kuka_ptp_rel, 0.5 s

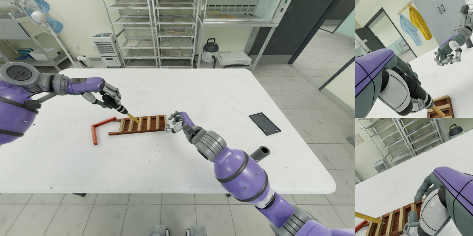R joints 35 23 -39 121 6 -47 92, 474 44 906, 24 84 -49, 96 -27 0, 11, tips 18 29 106, 18 66 108, 6 43 74, -10 40 66. L joints 55 56 -14 93 113 -73 -56, 500 243 996, 13 -42 -90, -33 84 -43, 22, tips 15 -25 124, 24 -62 125, 6 -61 126, -10 -43 56. Torso joints 430. Base. Head 0 50. Camera 164 0 1308, 64 0 -77, 0 -100 0

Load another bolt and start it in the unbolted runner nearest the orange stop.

R: PTP_REL {A1 -0.21, A2 -0.07, A3 0.12, A4 0.30, A5 -0.35, A6 -0.13, A7 0.08}
R: GRIP(11.1)
L: PTP_REL {A1 -3.51, A2 -0.44, A3 0.04, A4 -4.79, A5 1.35, A6 0.49, A7 -7.37}
L: GRIP(6.8)
